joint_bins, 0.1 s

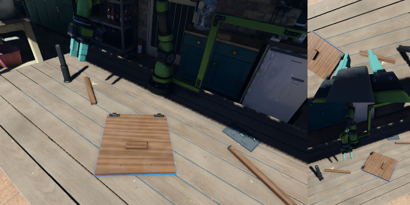R joints 19 8 -14 95 -7 69 -51, 397 -207 274, 35 -4 -93, -10 -99 0, 54. Camera 792 431 593, -67 -40 -62, -57 82 8

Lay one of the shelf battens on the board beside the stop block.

121 123 133 135 126 124 134 146
